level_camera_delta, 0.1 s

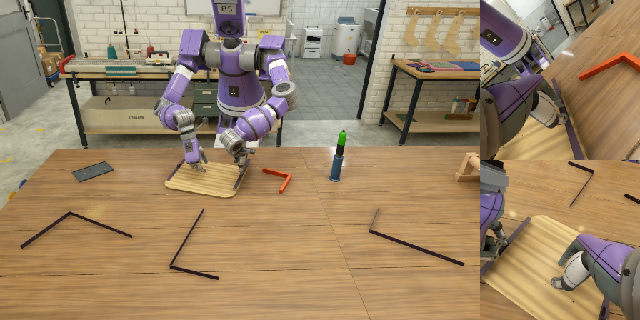R -138 734 1210, 38 84 38, -9 44 -89, 16, tips 15 25 124, 15 69 125, 7 43 74, -10 40 66. L 20 747 1195, 1 100 2, -25 2 -97, 5, tips 15 -33 124, 16 -61 126, 7 -45 64, -10 -43 57. Base. Camera 1547, 1 50 86, 100 -2 0

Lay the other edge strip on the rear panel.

R500500500500500500501t500499500i500500500m500500500r500500500 L501508500501500500495t501493498i501507498m500500500r500500500 B500500500
